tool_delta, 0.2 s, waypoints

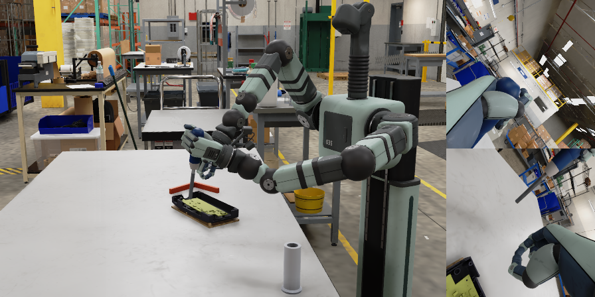R -57 438 1549, -19 98 7, -65 -8 -75, 0, tips 15 32 91, 16 42 92, 6 38 53, -8 36 47. L -107 258 1399, -71 -43 55, 56 12 82, 0, tips 30 -53 86, 16 -30 65, 5 -27 63, -7 -23 60. Base. Camera 589, 0 22 98, 100 1 0

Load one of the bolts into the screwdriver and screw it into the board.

R510511499497491487501t502510495i503489492m500499502r500500500 L502500500500500500500t497490494i501494477m501491478r500487480 B500500500
